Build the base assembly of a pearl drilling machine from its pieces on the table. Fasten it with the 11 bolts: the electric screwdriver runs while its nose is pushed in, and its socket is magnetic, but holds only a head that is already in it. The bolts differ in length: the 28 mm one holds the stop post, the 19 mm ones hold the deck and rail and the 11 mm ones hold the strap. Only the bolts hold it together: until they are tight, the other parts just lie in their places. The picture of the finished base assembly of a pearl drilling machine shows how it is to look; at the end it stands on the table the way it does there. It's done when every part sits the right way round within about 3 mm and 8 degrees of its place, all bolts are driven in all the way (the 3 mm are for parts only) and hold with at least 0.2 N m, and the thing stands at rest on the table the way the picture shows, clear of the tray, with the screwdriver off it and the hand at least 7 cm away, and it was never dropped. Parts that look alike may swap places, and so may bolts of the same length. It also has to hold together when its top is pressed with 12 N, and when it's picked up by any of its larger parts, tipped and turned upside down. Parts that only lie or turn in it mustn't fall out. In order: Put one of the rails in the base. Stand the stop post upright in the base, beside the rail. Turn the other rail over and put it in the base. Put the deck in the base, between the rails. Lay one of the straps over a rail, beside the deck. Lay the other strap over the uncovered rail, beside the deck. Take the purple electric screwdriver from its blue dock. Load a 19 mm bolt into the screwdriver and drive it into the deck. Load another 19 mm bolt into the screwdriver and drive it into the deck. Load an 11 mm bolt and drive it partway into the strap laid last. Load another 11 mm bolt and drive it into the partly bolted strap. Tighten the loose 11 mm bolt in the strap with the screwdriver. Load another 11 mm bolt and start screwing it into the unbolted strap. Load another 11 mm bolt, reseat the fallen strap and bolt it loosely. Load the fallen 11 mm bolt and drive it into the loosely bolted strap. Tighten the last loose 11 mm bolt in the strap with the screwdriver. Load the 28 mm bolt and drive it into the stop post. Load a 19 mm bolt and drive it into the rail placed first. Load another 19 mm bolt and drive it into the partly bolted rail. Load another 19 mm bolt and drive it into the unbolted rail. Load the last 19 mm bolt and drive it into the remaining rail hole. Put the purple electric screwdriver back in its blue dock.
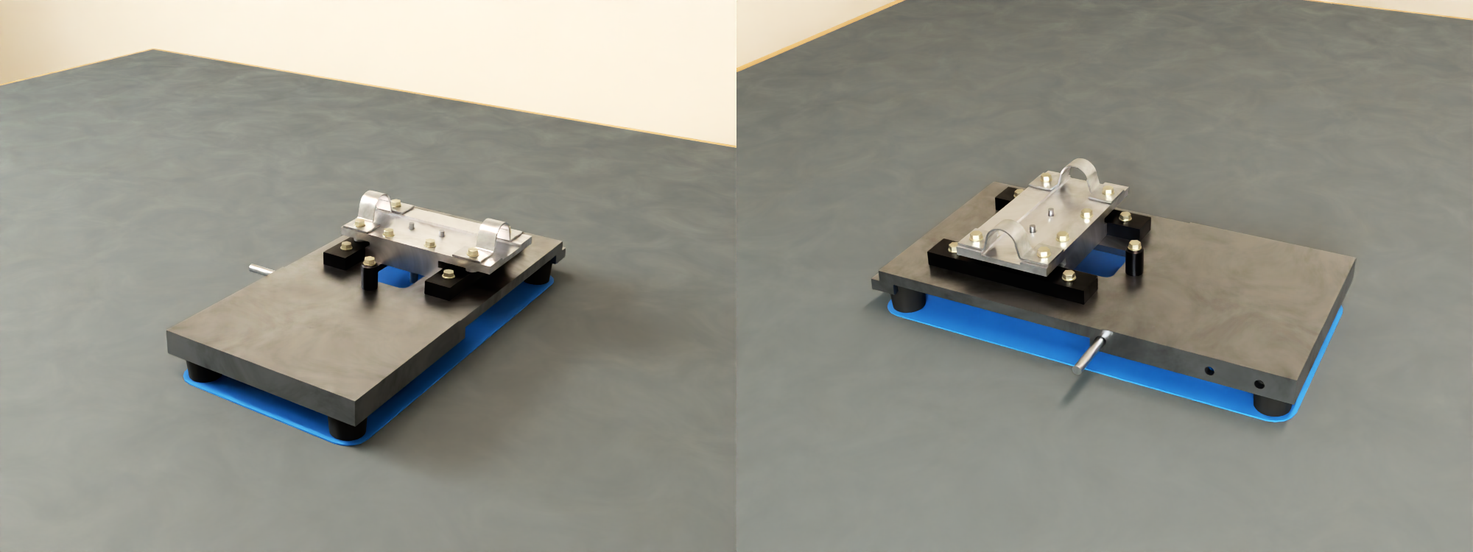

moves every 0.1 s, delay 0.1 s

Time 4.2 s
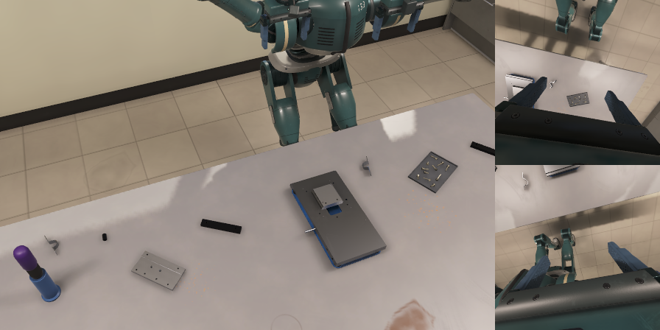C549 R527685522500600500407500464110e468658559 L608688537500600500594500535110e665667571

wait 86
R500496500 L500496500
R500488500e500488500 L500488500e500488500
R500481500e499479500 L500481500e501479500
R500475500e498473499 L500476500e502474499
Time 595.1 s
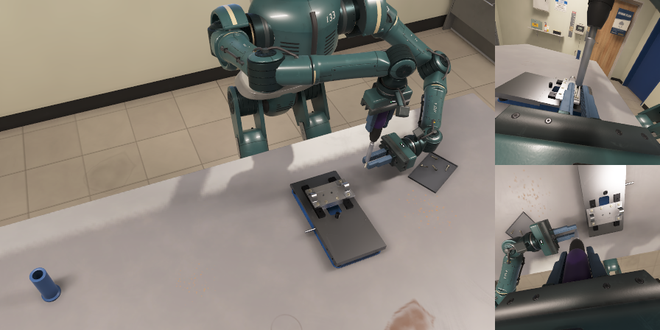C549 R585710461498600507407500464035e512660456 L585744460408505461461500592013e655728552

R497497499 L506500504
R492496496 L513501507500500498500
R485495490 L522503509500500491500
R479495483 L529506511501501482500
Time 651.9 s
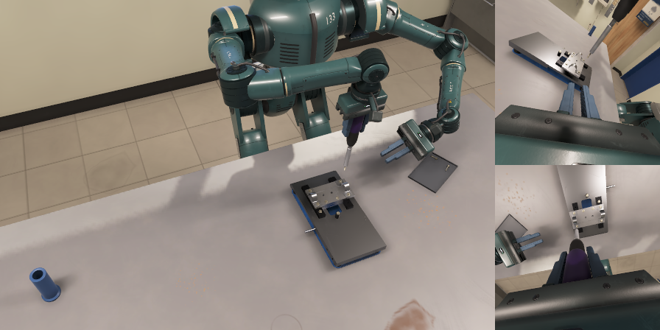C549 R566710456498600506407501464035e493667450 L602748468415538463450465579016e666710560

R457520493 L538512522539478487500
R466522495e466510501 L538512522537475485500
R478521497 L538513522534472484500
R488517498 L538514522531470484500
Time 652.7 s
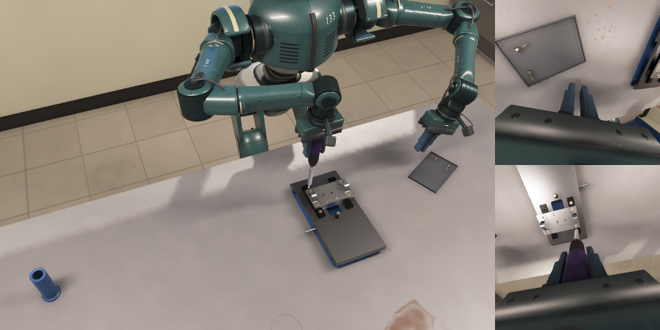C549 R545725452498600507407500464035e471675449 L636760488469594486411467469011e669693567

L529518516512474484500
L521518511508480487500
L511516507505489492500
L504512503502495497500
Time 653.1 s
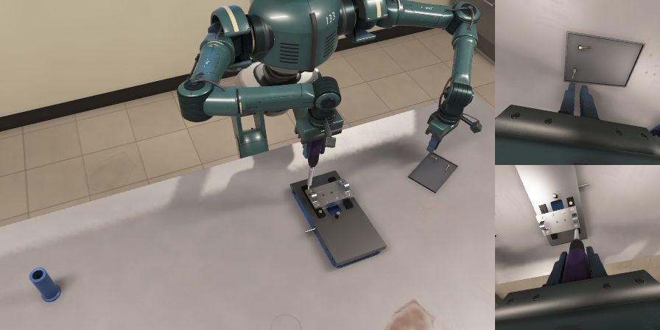C549 R545725452498600506407500464035e471676449 L649768495496600498427496432011e669694566

L501506501
L500502500
hold
hold
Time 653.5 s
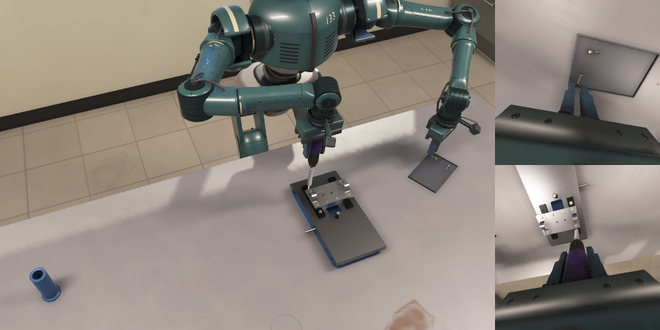C549 R545725452498600506407500464035e471676449 L650771495499600500430499429011e669695565

hold
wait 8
R499500502
R498502504
R498504504
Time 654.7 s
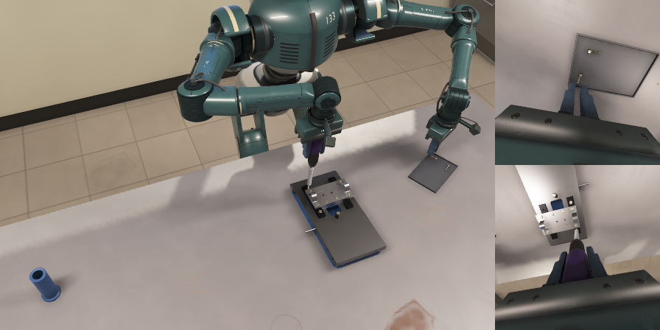C549 R544725452498600506407500464035e471676449 L650771495499600500430499429011e669695565

R499504502
R500503501
R500502500
R500501500
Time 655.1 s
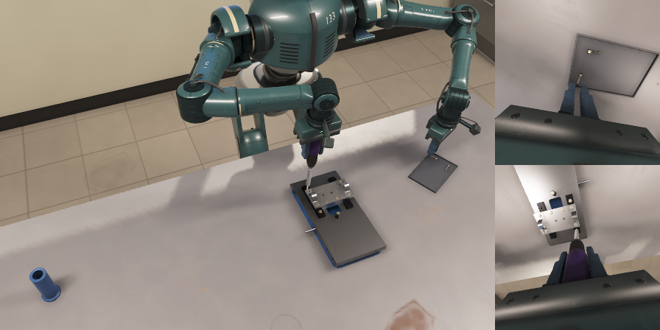C549 R544727453498600507407500464035e470677449 L650771495499600500430499429011e669695565

R500501500
R500501500
R500502500
R500503500
R500504500
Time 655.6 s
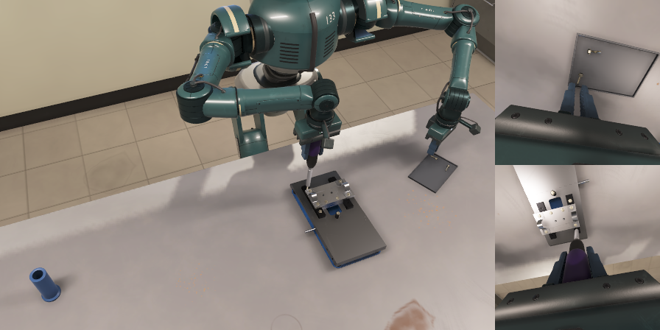C549 R544728453498600506407500464035e470677449 L650771495499600500430499429011e669695565

R500504500
hold
R500499500
hold
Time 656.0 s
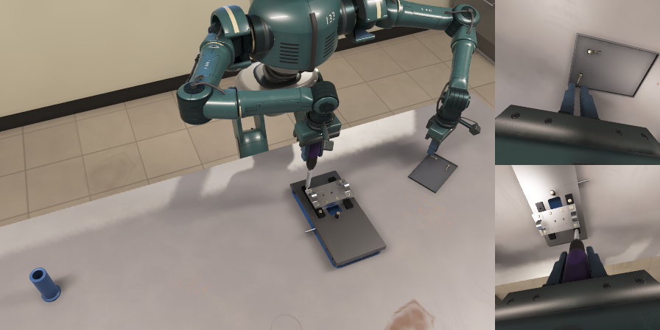C549 R544729453498600507407500464035e471678449 L650771495499600500430499429011e669695565

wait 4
R500501500
R499504500
R499507501
R499508501
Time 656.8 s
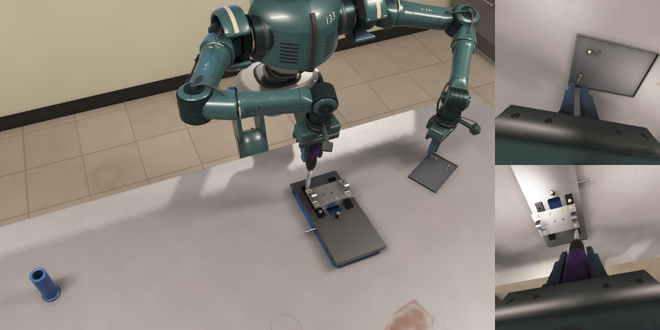C549 R544731453498600506407500464035e470678449 L650771495499600500430499429011e669695565

R500508500
R499508500
hold
R499505500
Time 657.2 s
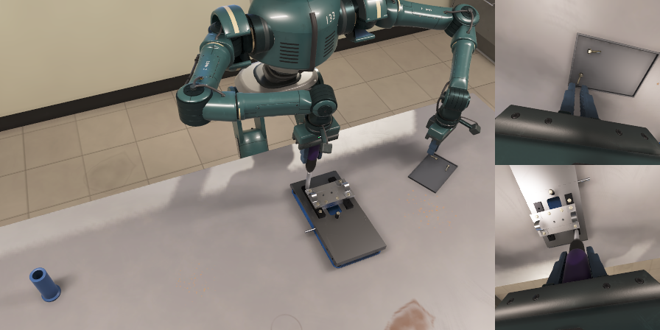C549 R544732453498600506407500464035e470679449 L650771495499600500430499429011e669695565

hold
hold
hold
hold
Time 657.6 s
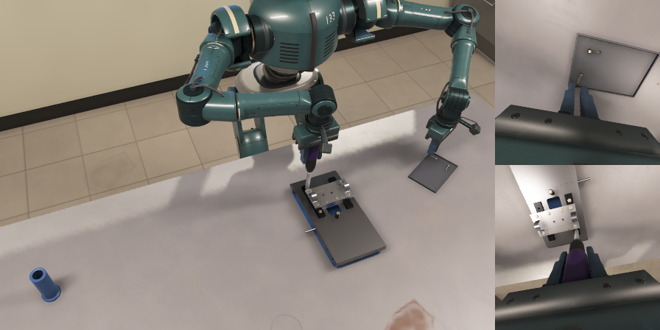C549 R544732453498600506407501464035e470679449 L650771495499600500430499429011e669695565

hold
Re501515499
hold
R499506500
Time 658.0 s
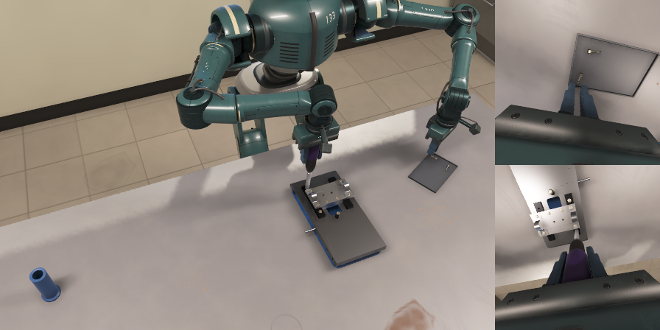C549 R544732453498600506407501464035e470682449 L650771495499600500430499429011e669694565

hold
hold
hold
hold
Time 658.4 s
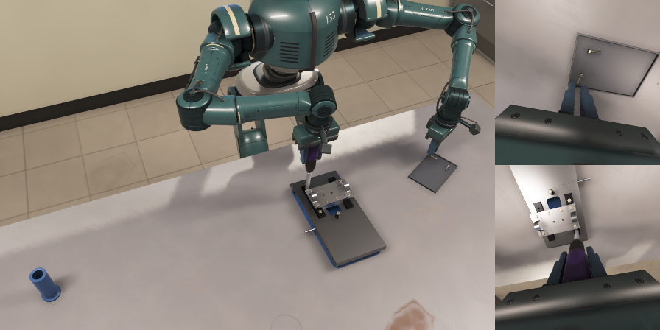C549 R544733453498600506407501464035e470683449 L650771495499600500430499429011e669694565

R500505500
hold
hold
R499505500
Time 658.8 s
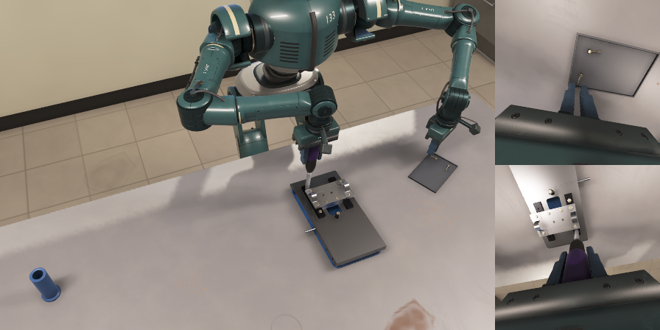C549 R544733453498600506407500464035e470683449 L650771495499600500430499429011e669694565

hold
hold
R500506500
hold
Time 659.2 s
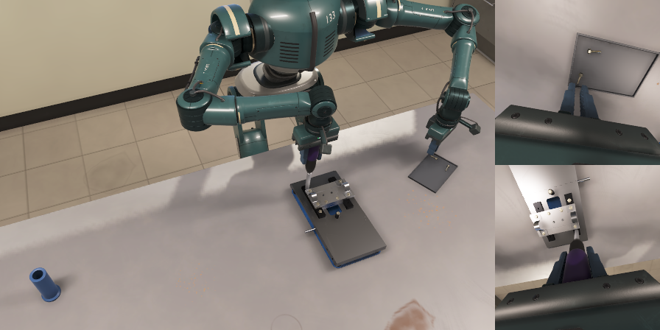C549 R544733453498600506407501464035e470683449 L650771495499600500430499429011e669694565

hold
R499505500
hold
R499505500
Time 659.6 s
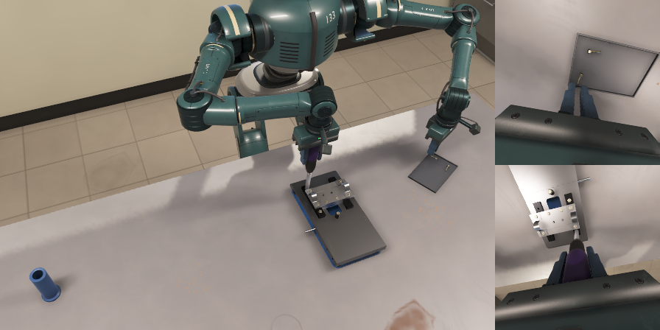C549 R544733453498600506407501464035e470683449 L650771495499600500430499429011e669694565

hold
R500506500
hold
hold
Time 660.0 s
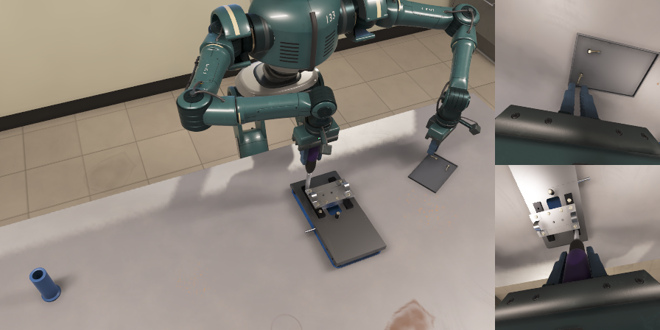C549 R544733453498600506407500464035e470683449 L650771495499600500430499429011e669694565

R499505500
hold
R499505500
hold
